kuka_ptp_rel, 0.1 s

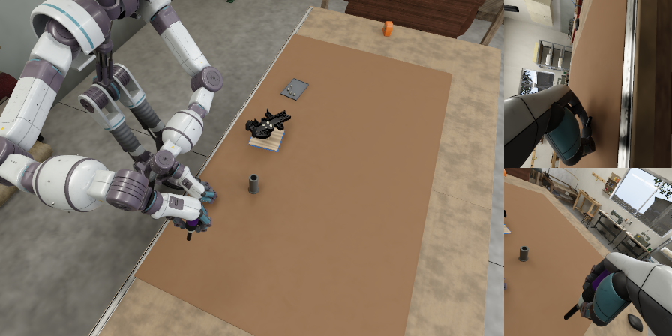R joints 68 73 -39 89 89 -65 -17, 719 -559 1092, 1 0 -100, 91 42 1, 25, tips 22 37 152, 33 82 154, 9 83 153. L joints 64 -5 -91 81 -13 -94 41, 602 -261 768, 43 56 -71, -83 55 -7, 0, tips 24 -45 133, 27 -72 135, 8 -54 91. Torso joints 509. Base. Camera 1092 -922 2033, -25 54 -80, 91 42 0

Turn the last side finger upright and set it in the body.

R: PTP_REL {A1 0.01, A2 -0.04, A3 -0.01, A4 -0.05, A5 -0.01, A6 -0.01, A7 -0.02}
R: GRIP(9.9)
L: PTP_REL {A1 0.05, A2 -0.01, A3 0.12, A4 0.20, A5 0.04, A6 -0.18, A7 -0.17}
L: GRIP(0.3)
L: SET_middle({middle_x -0.7, middle_y -0.7, middle_z -1.5})
